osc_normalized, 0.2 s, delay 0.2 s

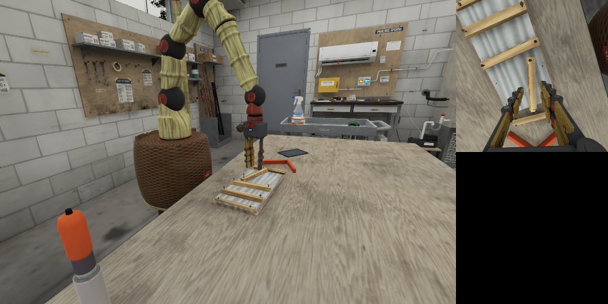R 463 -28 832, 0 0 -100, -92 39 0, 40. Base. Camera 712 -817 1141, -41 86 -29, 91 42 -3

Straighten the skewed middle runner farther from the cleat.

[-0.008, -0.001, -0.073, 0.000, 0.000, 0.000, 0.39, 0.000, 0.000, 0.000]
